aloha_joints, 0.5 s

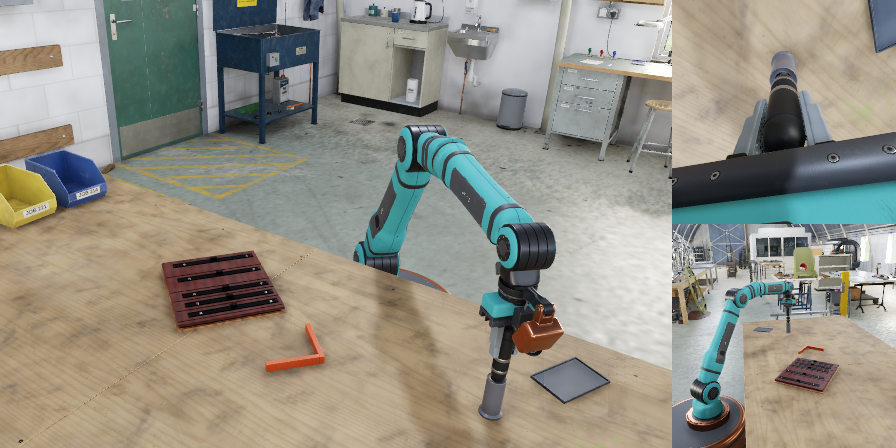R joints -44 27 67 0 84 -5, 685 602 162, 0 -1 -100, -76 65 0, 32. Base. Camera 1671 808 858, -77 -47 -43, -54 84 5
[-0.774, 0.475, 1.174, -0.003, 1.473, -0.090, 0.29, 0.000, 0.000, 0.000]

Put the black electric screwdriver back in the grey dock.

[-0.773, 0.465, 1.189, -0.002, 1.466, -0.090, 0.00, 0.000, 0.000, 0.000]
